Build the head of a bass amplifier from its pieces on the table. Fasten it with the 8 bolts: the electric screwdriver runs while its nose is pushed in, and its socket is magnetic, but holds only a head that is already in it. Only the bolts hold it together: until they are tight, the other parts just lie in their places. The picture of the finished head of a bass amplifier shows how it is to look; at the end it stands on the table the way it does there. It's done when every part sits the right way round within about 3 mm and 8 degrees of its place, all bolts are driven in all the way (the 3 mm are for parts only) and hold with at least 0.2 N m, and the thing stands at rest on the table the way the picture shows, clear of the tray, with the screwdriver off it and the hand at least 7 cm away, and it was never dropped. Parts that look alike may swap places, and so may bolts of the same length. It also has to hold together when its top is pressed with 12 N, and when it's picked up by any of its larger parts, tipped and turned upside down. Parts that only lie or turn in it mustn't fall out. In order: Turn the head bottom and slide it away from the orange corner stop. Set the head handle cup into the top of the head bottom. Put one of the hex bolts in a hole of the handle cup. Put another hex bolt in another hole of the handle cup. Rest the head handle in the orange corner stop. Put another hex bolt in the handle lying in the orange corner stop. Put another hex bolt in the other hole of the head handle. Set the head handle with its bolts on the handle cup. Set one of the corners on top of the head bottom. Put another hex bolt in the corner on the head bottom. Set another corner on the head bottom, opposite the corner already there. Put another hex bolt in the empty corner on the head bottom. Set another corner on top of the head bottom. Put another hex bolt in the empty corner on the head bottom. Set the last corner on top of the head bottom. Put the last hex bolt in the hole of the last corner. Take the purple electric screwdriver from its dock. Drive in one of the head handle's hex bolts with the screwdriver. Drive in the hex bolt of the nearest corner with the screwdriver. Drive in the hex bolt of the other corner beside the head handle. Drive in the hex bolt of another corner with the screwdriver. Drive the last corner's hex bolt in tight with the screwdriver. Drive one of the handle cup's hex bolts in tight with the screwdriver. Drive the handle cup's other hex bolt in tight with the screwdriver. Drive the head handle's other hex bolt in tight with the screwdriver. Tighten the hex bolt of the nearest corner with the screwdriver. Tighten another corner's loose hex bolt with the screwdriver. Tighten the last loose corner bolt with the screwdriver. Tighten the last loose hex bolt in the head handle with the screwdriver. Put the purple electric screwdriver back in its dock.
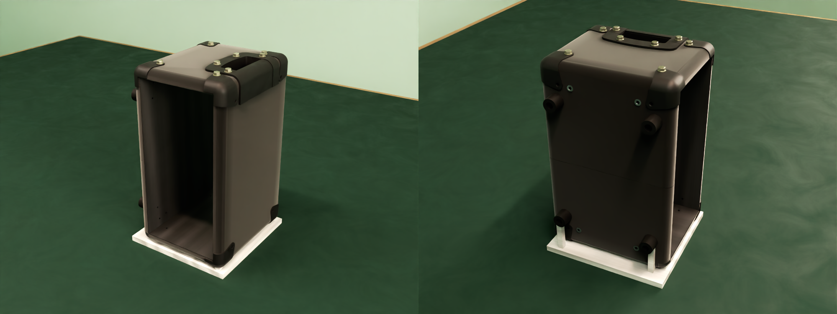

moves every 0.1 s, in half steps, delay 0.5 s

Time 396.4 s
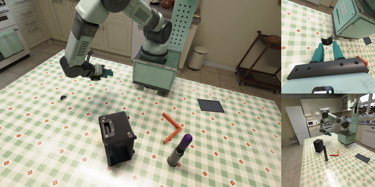C545 R471623409552558563582446483031e483520380

R537476462504438488500
R533480460504438488500
R527484461504440488500
R523488459502440488500
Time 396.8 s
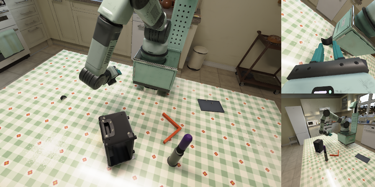C545 R482617403525551583575436516031e500515374

R522490456501440490500
R520492456503440490500
R516490456503438490500
R514492455504438488500
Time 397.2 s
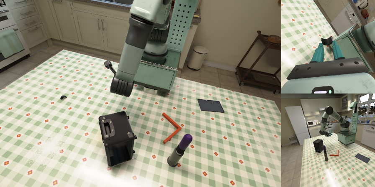C545 R490612395489547587555430545031e517510372

R514494453504440488500
R512494455504440488500
R508494455504438488500
R506494454504438488500
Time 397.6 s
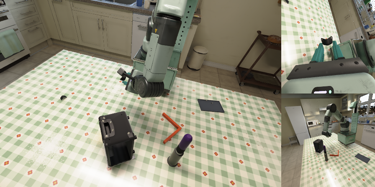C545 R495610386455548575524425562031e529507374

R504496454505438489500
R502500456505438491500
R502502456507438491500
R500502456507440489500
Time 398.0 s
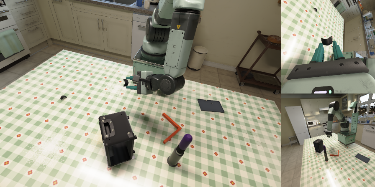C545 R497608376430551550488423563031e537503378

R497502457507440489500
R495502459509440491500
R497504461511440493500
R495506461511442493500
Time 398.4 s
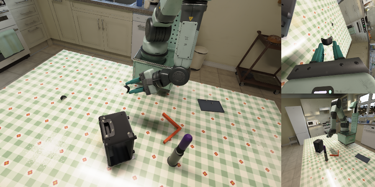C545 R498608367419556516456423546031e541498384

R493506463509446493500
R494506469507456495500
R494508471506466497500
R494512471504476499500
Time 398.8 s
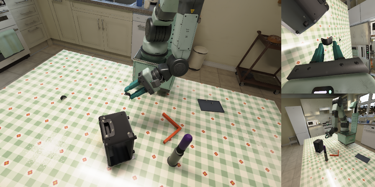C545 R498608357423562484436425517031e539493390

R495516473502486498500
R496512483
R499506494500498500500
hold
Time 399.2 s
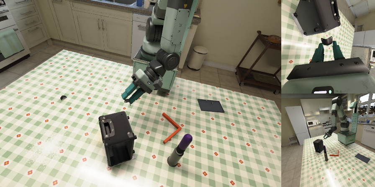C545 R496610350437567461433428485031e534491393

hold
hold
hold
hold
